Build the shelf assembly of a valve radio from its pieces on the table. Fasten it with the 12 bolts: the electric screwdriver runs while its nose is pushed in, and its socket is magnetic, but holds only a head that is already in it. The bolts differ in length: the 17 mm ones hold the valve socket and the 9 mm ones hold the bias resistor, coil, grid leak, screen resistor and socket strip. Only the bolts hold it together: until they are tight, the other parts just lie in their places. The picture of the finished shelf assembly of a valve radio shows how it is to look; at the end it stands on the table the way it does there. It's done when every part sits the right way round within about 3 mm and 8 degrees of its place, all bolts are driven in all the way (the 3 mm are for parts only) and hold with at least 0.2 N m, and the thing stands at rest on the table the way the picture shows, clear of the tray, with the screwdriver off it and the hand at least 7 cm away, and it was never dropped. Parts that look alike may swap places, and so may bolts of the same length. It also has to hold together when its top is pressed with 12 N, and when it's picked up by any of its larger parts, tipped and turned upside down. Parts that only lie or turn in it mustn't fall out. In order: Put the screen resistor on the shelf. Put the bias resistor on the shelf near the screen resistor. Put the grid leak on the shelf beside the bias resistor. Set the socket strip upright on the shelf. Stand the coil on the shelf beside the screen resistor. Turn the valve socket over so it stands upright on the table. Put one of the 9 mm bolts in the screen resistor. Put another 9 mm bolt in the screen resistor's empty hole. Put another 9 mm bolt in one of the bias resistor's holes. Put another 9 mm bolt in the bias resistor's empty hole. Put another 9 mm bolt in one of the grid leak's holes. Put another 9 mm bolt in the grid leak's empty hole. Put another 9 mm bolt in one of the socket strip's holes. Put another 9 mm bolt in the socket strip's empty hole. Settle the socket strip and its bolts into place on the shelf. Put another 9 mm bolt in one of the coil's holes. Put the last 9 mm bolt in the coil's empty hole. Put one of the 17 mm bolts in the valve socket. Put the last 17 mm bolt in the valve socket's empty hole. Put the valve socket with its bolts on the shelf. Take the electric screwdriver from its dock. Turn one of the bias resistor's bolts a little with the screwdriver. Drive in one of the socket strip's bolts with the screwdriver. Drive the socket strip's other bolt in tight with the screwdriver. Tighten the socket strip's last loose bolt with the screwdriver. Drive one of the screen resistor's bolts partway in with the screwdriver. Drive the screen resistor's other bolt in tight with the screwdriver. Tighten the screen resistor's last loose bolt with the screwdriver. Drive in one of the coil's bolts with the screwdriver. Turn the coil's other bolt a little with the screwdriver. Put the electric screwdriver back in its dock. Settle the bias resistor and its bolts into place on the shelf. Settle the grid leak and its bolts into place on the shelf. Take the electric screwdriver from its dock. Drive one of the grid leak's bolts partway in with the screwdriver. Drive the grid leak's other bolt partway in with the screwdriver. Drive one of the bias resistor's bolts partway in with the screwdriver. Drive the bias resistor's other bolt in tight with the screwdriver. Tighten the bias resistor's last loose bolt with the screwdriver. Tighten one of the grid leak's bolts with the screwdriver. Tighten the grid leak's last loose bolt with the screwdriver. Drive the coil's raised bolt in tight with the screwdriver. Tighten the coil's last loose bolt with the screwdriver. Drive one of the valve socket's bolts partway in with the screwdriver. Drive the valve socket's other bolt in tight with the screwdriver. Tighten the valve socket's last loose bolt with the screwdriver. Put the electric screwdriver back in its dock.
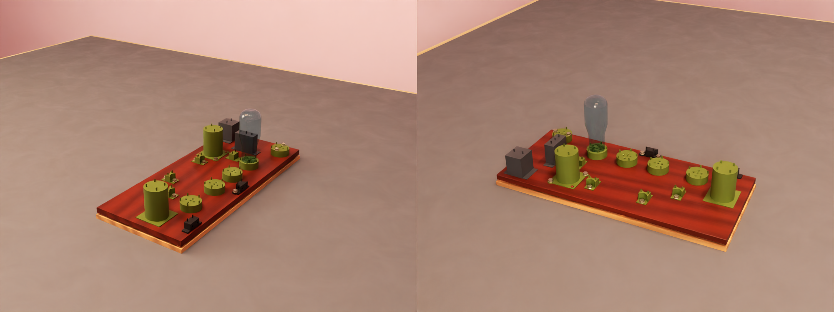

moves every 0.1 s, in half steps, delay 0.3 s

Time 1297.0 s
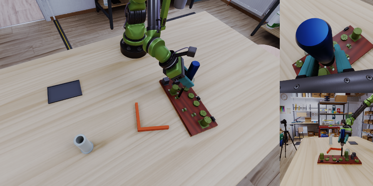C555 R560613346576565491490498401037e508521406

R501504502
hold
hold
hold
hold
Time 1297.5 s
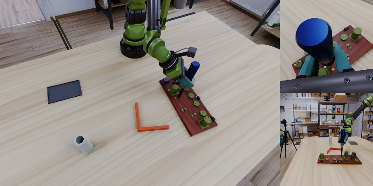C555 R560613346576565491490498401037e508521406

hold
R501502502
R500500504
R500500504
hold
